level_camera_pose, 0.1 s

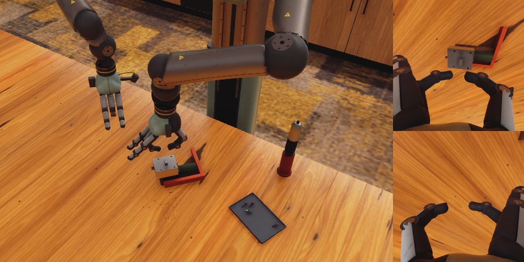R -280 774 926, -3 100 -3, 27 -2 -96, 36, tips 0 -28 129, 23 100 132, 0 26 130, -23 102 129. L -96 788 753, -8 100 -2, 96 8 27, 20, tips 0 20 129, 23 -98 133, 0 -18 131, -23 -103 129. Base. Camera 1679, 0 69 73, 100 0 0
R430694482497600497527498404036t500500500i500500500m500500500r500500500 L476697438492600498596508527020t500500500i500500500m500500500r500500500 B500500500

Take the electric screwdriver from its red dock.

R430694482497600496527497404037i500503497 Li500496496r500501500 B499502500
